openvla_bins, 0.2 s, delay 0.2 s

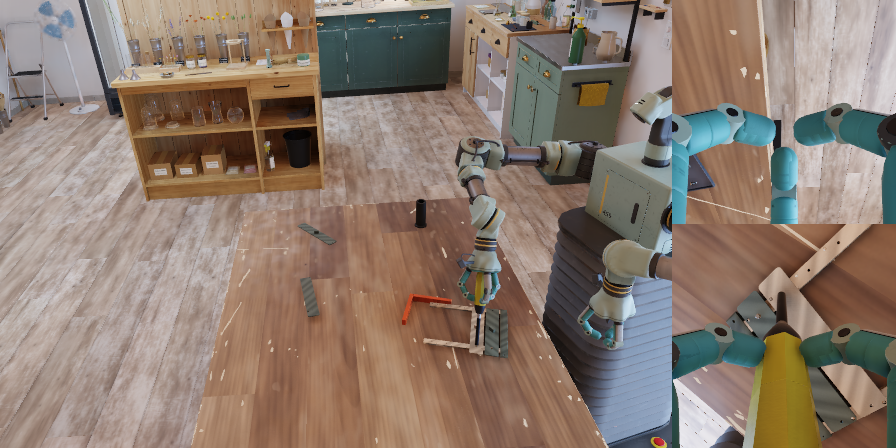R 405 220 1529, -7 99 9, -3 -9 100, 25, tips 0 -21 132, 17 9 132, -17 10 132. L 642 278 1304, 6 86 51, 86 -30 40, 15, tips 0 16 133, 13 -7 133, -14 -8 133. Base. Camera 1112, -6 -86 -51

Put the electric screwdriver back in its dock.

125 124 116 146 130 123 17 128 128 128 128 128 128 128 128 128 128 128 128 128 128 128 27 128 128 128 128 128 128 128 128 128 128 128 128
